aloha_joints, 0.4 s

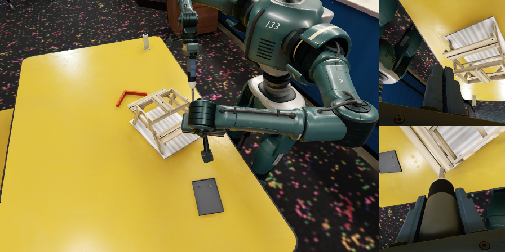R joints 85 66 -89 139 88 -65 84, 320 -138 293, 10 40 -91, -16 -90 -41, 36. L joints 100 59 -101 91 131 -87 89, 431 239 344, -29 -50 -81, 86 -50 0, 2. Torso joints 481. Base. Camera 667 712 885, -26 -66 -70, -93 37 0
[1.750, 1.026, -1.767, 1.587, 2.287, -1.522, 1.559, 0.01, 1.492, 1.148, -1.545, 2.431, 1.534, -1.140, 1.459, 0.32, 0.481, 0.000, 0.000, 0.000]

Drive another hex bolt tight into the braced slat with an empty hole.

[1.762, 0.953, -1.780, 1.602, 2.301, -1.465, 1.620, 0.00, 1.648, 1.093, -1.459, 2.423, 1.636, -1.123, 1.536, 0.00, 0.480, 0.000, 0.000, 0.000]
